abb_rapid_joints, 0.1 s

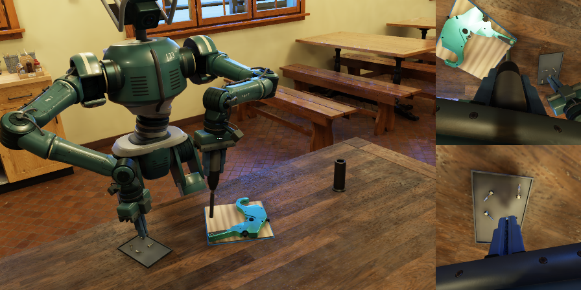R joints 78 50 -113 108 -110 57 26, 399 -206 54, 5 8 -100, -64 77 3, 3. L joints 80 15 -78 80 84 -93 65, 488 4 234, -5 -11 -99, 0 -99 11, 36. Torso joints 443. Base. Camera 1383 -445 740, -81 43 -39, 49 87 -7
T_ROB_R: MoveAbsJ [77.7,49.6,-112.7,107.9,-110.2,57.4,25.8], vmax, fine, tool0;
T_ROB_R: g_MoveTo 2.5;
T_ROB_L: MoveAbsJ [79.6,14.5,-77.9,80.3,84.1,-92.8,64.6], vmax, fine, tool0;
T_ROB_L: g_MoveTo 35.6;
Set_torso [442.6];
Set_base [0.0,0.0,0.0];

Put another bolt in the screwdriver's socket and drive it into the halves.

T_ROB_R: MoveAbsJ [75.7,51.1,-109.6,112.6,-114.5,48.1,23.3], vmax, fine, tool0;
T_ROB_R: g_MoveTo 0.0;
T_ROB_L: MoveAbsJ [77.9,21.9,-72.9,85.5,89.4,-92.6,62.2], vmax, fine, tool0;
T_ROB_L: g_MoveTo 0.4;
